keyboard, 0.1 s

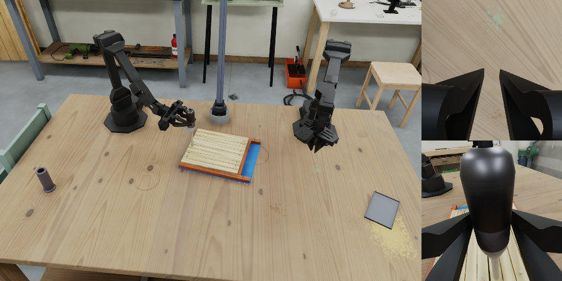R -84 837 1062, 89 24 -38, -39 0 -92, 36. L 398 854 907, 0 100 -2, 62 -1 -79, 17. Camera 1005, 0 66 75, 100 0 0

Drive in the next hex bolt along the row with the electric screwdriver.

R> r1 x4 L> x1
